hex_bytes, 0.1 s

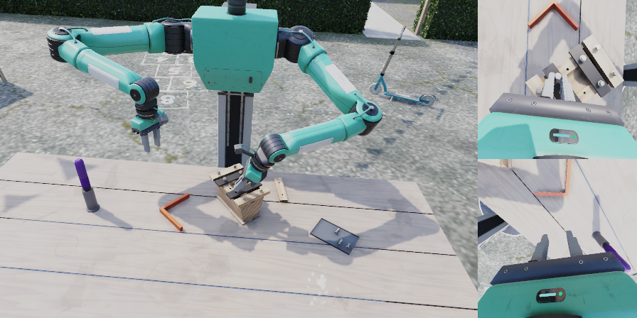R -277 649 951, 0 100 0, -56 0 -83, 37. L 27 750 868, -51 86 10, 18 -1 98, 14. Base. Camera 1659, 2 59 81, 100 -4 0

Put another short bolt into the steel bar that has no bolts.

800800800800800800A997F37F7805800800800FFF800800800
